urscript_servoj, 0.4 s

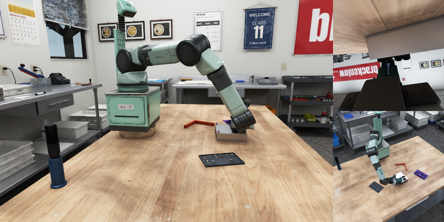R joints 33 79 22 79 50 62 33, 530 3 68, 12 92 -36, -99 12 0, 8. Camera 391 -1065 372, -21 95 -22, 98 21 -2
servoj([0.5770, 1.3831, 0.3822, 1.3766, 0.8684, 1.0791, 0.5798])
rq_move(233)

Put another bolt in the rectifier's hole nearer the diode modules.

servoj([0.5774, 1.3806, 0.3826, 1.3787, 0.8686, 1.0791, 0.5803])
rq_move(192)
